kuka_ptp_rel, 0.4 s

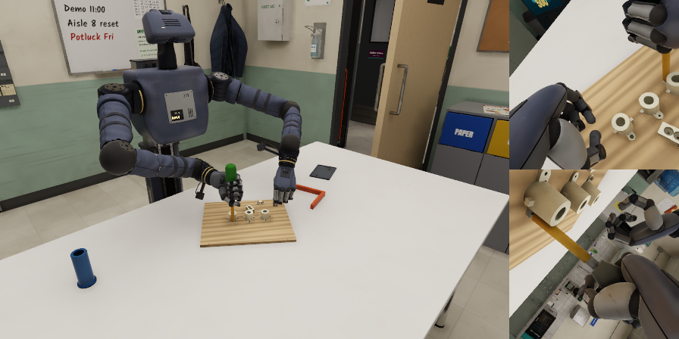R joints 74 25 -121 119 -23 -91 21, 522 -73 132, 88 -46 -9, 45 88 -15, 0, tips 36 62 103, 20 35 72, 5 33 72, -9 28 69, -21 28 68. L joints 65 42 -82 94 79 -45 4, 545 88 68, -13 -11 -99, -67 75 0, 3, tips 18 -34 106, 18 -60 108, 6 -43 74, -10 -40 66, -21 -39 60. Torso joints 666. Camera 1186 -616 624, -66 63 -41, 69 73 0

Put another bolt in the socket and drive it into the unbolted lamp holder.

R: PTP_REL {A1 -0.14, A2 0.03, A3 -0.09, A4 -0.06, A5 -0.18, A6 -0.01, A7 0.08}
